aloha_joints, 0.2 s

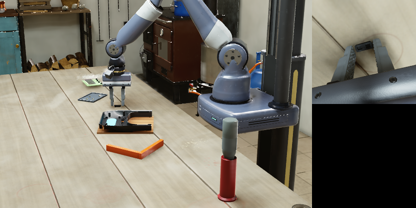R joints 30 45 91 0 44 80, 451 -223 17, 0 0 -100, 94 -34 0, 31. Torso joints 430. Base. Camera 966 1583 604, -34 -89 -30, -94 35 -1
[0.520, 0.788, 1.584, 0.002, 0.770, 1.391, 0.28, 0.430, 0.000, 0.000, 0.000]

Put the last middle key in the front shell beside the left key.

[0.519, 0.789, 1.584, 0.002, 0.767, 1.392, 0.28, 0.430, 0.000, 0.000, 0.000]
